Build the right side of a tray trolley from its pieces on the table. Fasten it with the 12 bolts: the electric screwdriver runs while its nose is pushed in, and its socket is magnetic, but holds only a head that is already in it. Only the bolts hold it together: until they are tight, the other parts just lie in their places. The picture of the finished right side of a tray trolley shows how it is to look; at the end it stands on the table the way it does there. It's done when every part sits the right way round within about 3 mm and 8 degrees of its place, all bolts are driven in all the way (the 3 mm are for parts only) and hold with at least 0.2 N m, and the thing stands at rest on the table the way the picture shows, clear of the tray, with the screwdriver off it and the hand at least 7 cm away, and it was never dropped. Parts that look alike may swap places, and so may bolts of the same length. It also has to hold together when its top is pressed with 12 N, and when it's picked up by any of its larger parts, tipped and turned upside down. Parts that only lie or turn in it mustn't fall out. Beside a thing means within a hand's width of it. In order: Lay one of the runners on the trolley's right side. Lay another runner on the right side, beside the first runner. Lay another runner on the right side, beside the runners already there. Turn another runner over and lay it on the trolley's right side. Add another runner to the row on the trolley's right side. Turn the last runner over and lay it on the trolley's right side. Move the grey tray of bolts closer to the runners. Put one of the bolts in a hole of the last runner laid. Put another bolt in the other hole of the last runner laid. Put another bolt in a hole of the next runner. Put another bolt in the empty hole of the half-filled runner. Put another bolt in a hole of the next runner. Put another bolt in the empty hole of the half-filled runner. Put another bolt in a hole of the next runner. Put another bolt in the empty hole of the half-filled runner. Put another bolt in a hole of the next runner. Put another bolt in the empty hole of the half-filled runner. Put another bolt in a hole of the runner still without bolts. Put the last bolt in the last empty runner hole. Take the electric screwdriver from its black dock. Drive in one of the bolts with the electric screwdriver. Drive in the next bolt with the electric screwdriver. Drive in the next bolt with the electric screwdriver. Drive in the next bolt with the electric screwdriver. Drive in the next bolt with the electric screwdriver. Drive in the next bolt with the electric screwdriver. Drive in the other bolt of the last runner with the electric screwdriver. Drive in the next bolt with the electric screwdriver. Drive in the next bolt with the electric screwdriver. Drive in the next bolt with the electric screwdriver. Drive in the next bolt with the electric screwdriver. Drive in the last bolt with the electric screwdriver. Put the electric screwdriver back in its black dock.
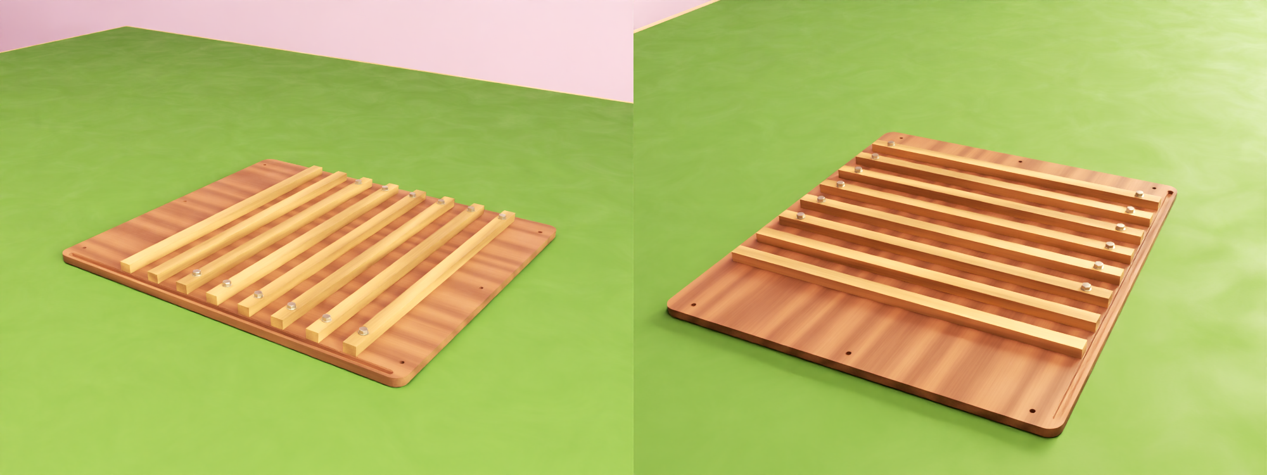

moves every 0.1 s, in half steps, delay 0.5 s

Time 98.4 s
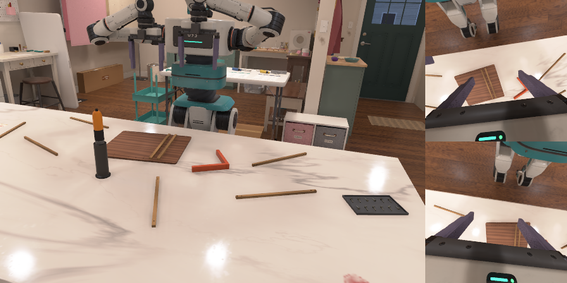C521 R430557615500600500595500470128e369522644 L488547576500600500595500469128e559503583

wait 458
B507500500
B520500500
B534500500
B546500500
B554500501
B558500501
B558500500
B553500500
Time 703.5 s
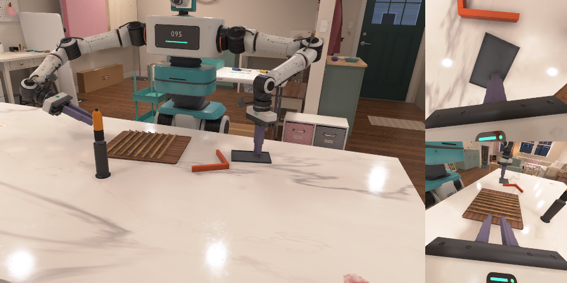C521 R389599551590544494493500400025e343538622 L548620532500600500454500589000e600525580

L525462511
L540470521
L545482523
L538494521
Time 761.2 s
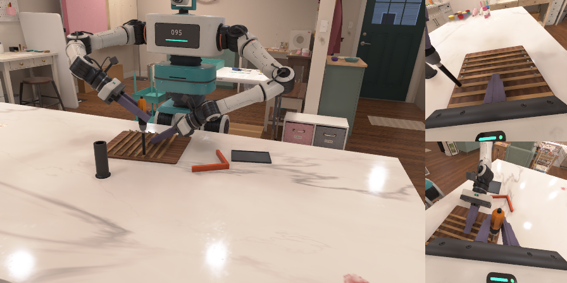C521 R449583518579561502502500400027e368530585 L445615546416553513516500599000e570552553

hold
R500510500
hold
hold
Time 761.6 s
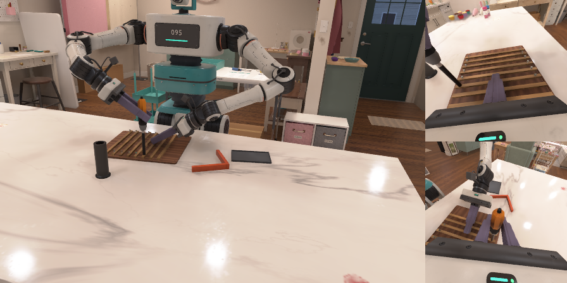C521 R449583518579561502502500400027e368530585 L445615546416553513516500599000e570552553

hold
R502510499
hold
hold
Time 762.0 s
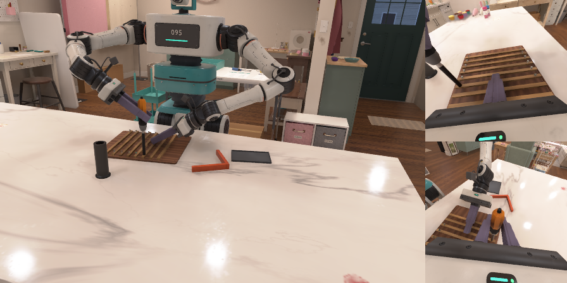C521 R449583518579561502502500400027e368530585 L445615546416553513516500599000e570552553

hold
hold
hold
R500508500
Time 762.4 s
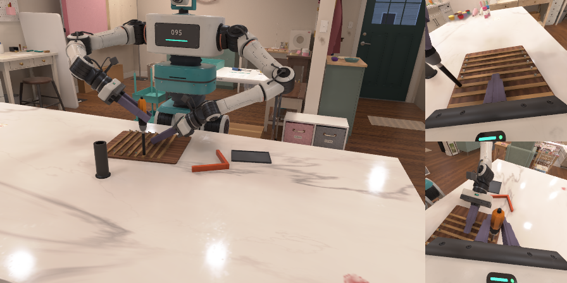C521 R449583518579562502502500400027e368530585 L445615546416553513516500599000e570552553

R500500500
R502492499
R502488499
R498482501
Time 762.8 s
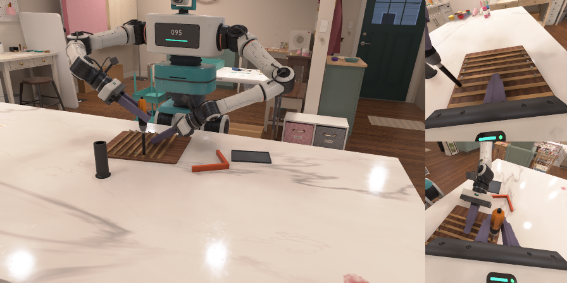C521 R449583518579562502502500400027e368530585 L445615546416553513516500599000e570552553

R484478501
R468488506e486486509
R464498505
R470502505
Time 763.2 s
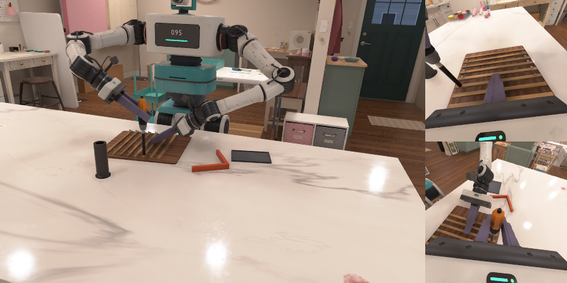C521 R449582518578562502502500400027e368529585 L445615545416553513516500599000e570552553

R484502503
hold
R500500500
hold
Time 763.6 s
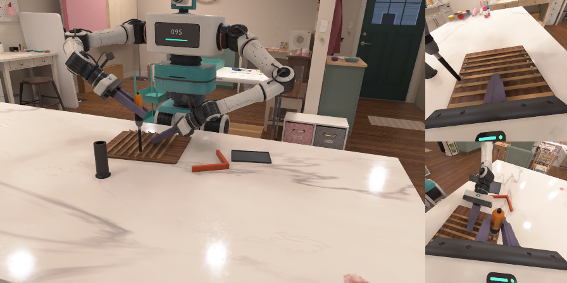C521 R445579519579562502502500400027e366527587 L445615545416553513516500599000e570552553

hold
hold
hold
hold
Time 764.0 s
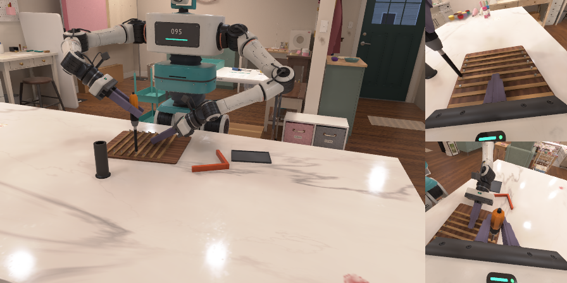C521 R442580519579562502502500400027e365527588 L445615546416553513516500599000e569552554

hold
hold
hold
hold
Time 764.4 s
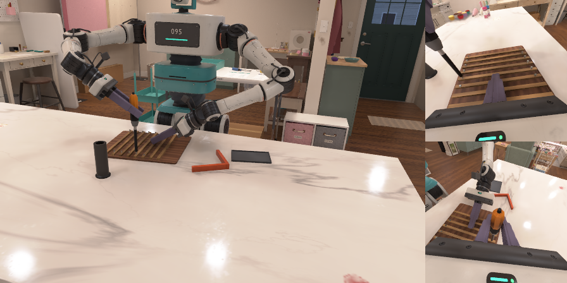C521 R442580519579562502502500400027e365527588 L445615546416553513516500599000e569552554

hold
hold
hold
hold
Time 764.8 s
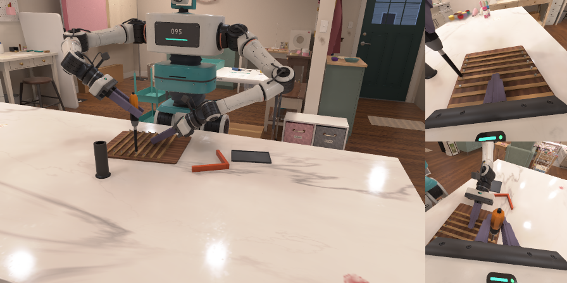C521 R442580519579562502502500400027e365527588 L445615546416553513516500599000e569552554

hold
hold
hold
hold
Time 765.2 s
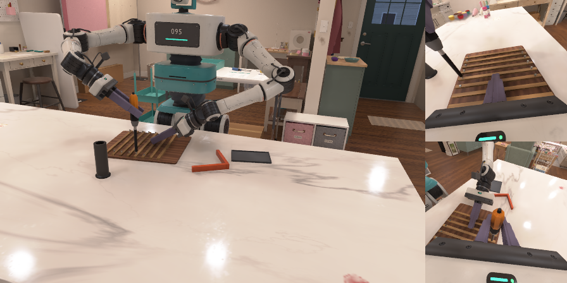C521 R442580519579562502502500400027e365527588 L445615546416553513516500599000e569552554

hold
hold
hold
hold
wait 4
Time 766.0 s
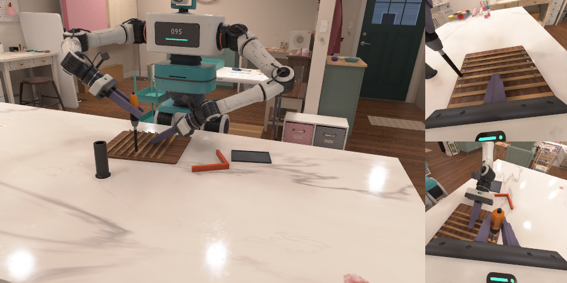C521 R442580519579562502502500400027e365527588 L445615546416553513516500599000e569552554

hold
hold
hold
hold
hold
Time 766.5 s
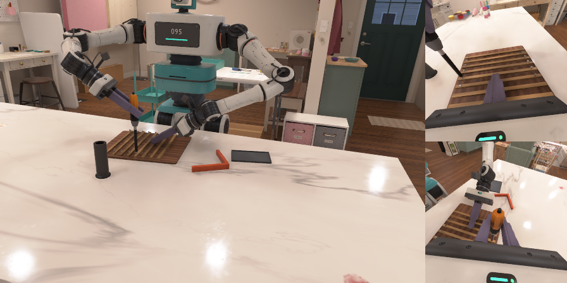C521 R442580519579562502502500400027e365527588 L445615546416553513516500599000e569552554

hold
hold
hold
hold
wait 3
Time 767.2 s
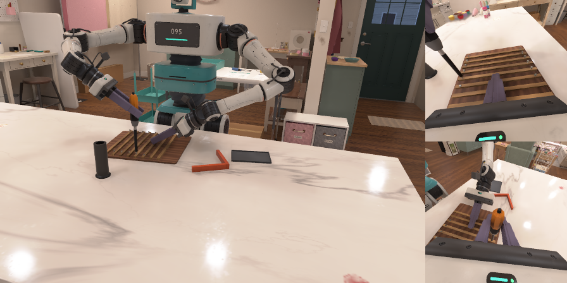C521 R442580519579562502502500400027e365527588 L445615546416553513516500599000e569552554

hold
hold
hold
hold
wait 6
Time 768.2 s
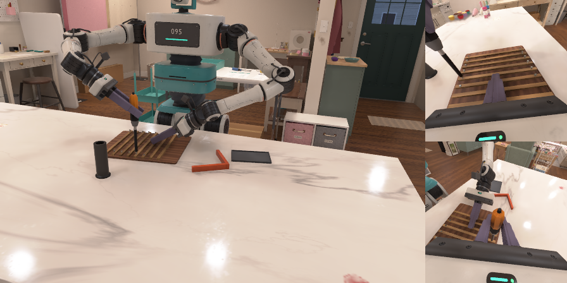C521 R442580519579562502502500400027e365527588 L445615546416553513516500599000e569552554

hold
hold
hold
hold
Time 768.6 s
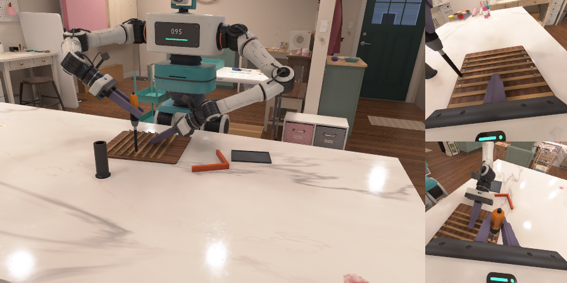C521 R442580519579562502502500400027e365527588 L445615546416553513516500599000e569552554

R499504498
R499506498
R500504500
R500502500
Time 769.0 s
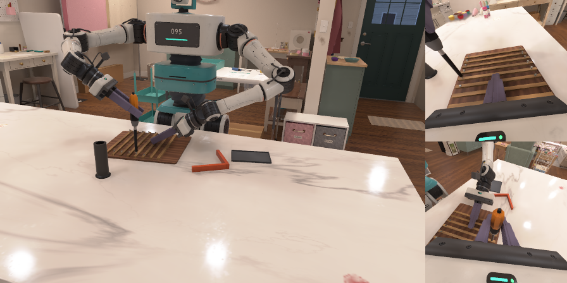C521 R442580519579562502502500400027e365527588 L445615546416553513516500599000e569552554

R501504502
R500506500
R500508500
R499510498
R499512498
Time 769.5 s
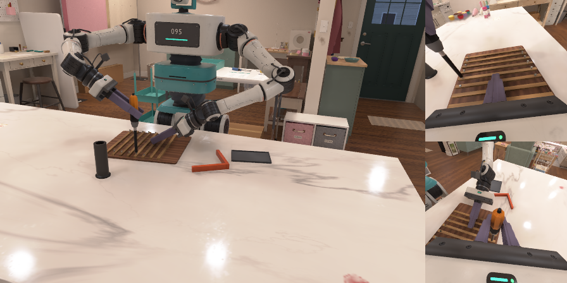C521 R442581519579562502502500400027e365528588 L445615546416553513516500599000e569552554

R502512499
R502514499
hold
R500512500
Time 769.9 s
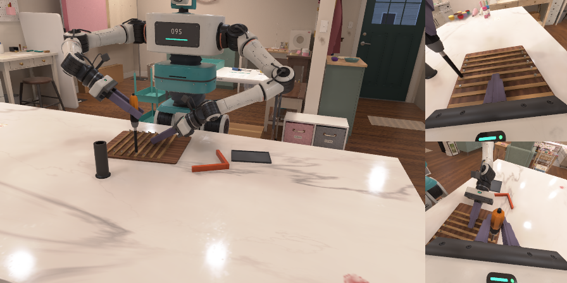C521 R442581519579562502502500400027e365528588 L445615546416553513516500599000e569552554

hold
hold
hold
hold
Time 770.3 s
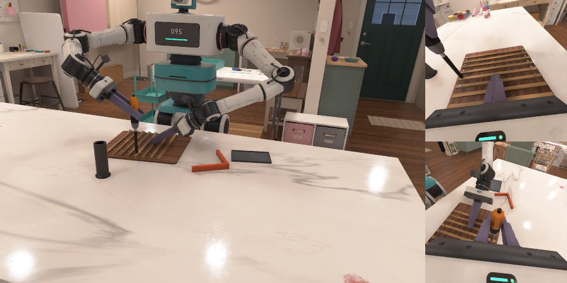C521 R442582519579562502502500400027e365528588 L445615546416553513516500599000e569552554

hold
hold
hold
hold
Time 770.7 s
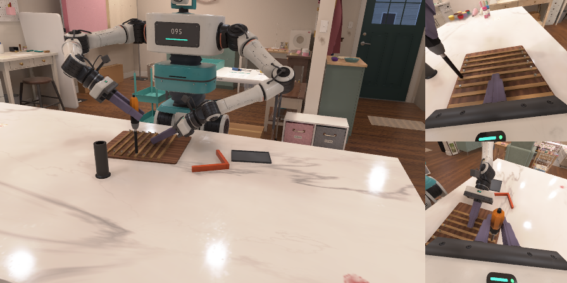C521 R442582519579562502502500400027e365529588 L445615546416553513516500599000e569552554

hold
R500510500
hold
hold
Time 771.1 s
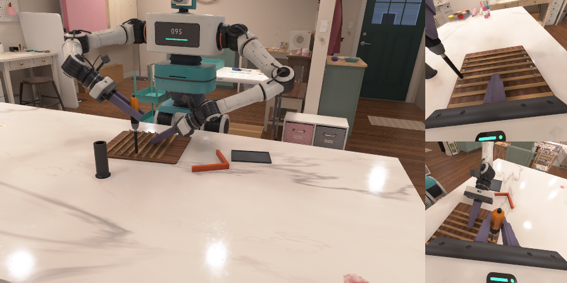C521 R442582519579562502502500400027e365529588 L445615546416553513516500599000e569552554

R500510500
hold
R500512500
hold
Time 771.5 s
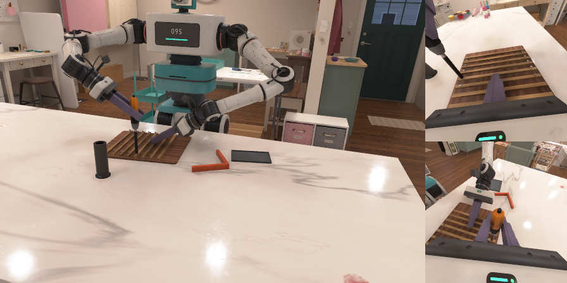C521 R442582519579562502502500400027e365529588 L445615546416553513516500599000e569552554

hold
hold
hold
hold
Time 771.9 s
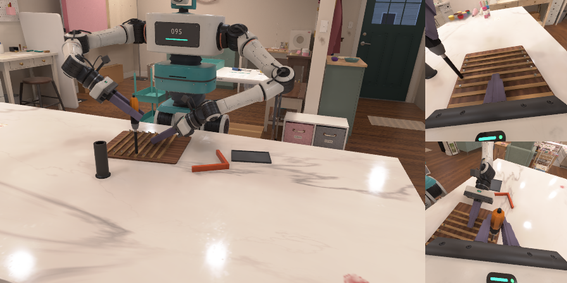C521 R442582519579562502502500400027e365529588 L445615546416553513516500599000e569552554

hold
R500512500
hold
hold
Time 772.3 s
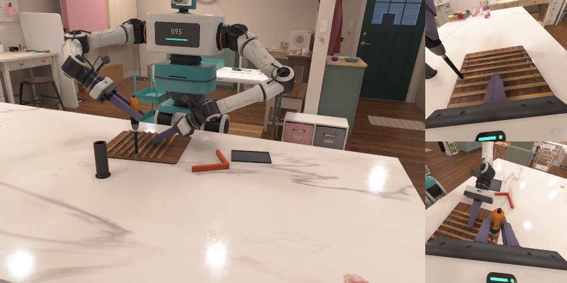C521 R442583519579562502502500400027e365529588 L445615546416553513516500599000e569552554

hold
hold
R500512500
hold
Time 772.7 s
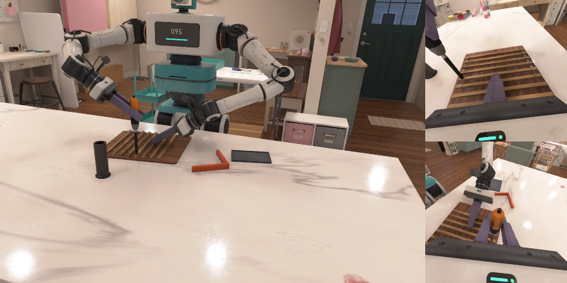C521 R442583519579562502502500400027e365529588 L445615546416553513516500599000e569552554

hold
hold
hold
R500512500
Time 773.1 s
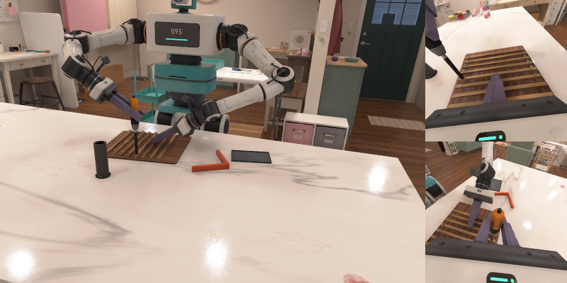C521 R442583519579562502502500400027e365529588 L445615546416553513516500599000e569552554

hold
hold
hold
hold
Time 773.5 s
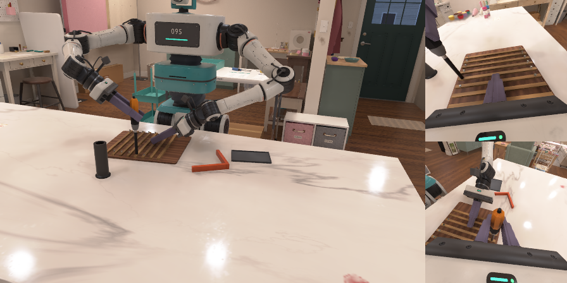C521 R442583519579562502502500400027e365529588 L445615546416553513516500599000e569552554

hold
hold
hold
hold
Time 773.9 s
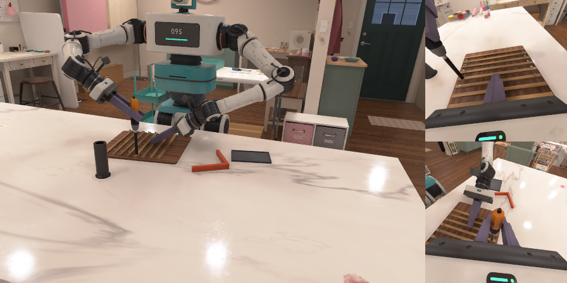C521 R442583519579562502502500400027e365529588 L445615546416553513516500599000e569552554

hold
R500506500
R502496499
R502490499
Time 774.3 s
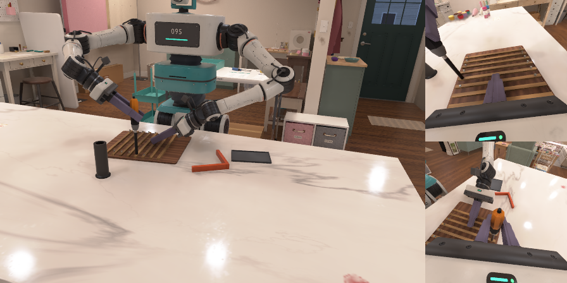C521 R442583519579562502503500400027e366529588 L445615546416553513516500599000e569552554

R502484499
R492478501
R477478505
R467494508
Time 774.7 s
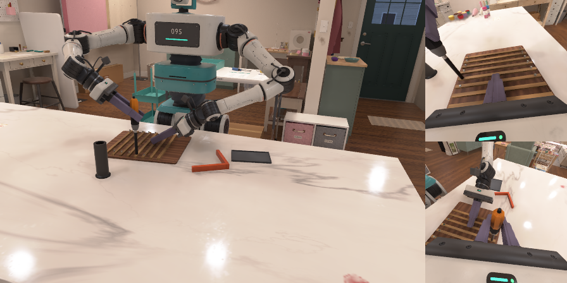C521 R442583519579562502502500400027e365529588 L445615546416553513516500599000e569552554

R464500507
R475502506
hold
R498500501
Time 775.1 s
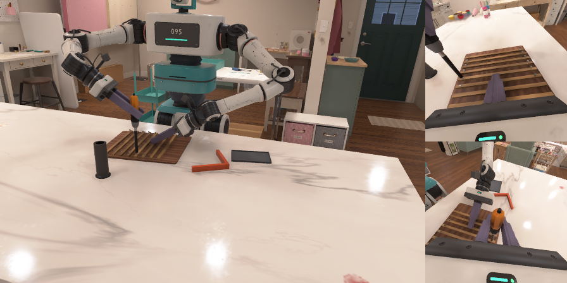C521 R441580519579562502502500400027e364527589 L445615545416553513516500599000e570552554

hold
hold
hold
hold
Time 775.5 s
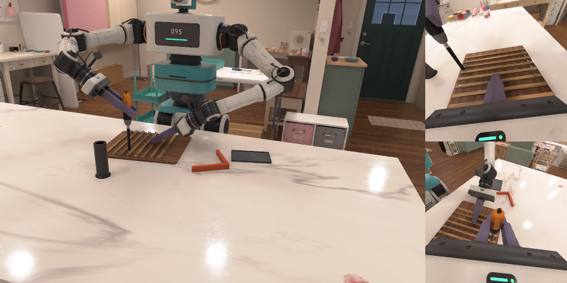C521 R435579521579561502502500400027e361528591 L445615546416553513516500599000e569552554

hold
hold
hold
hold
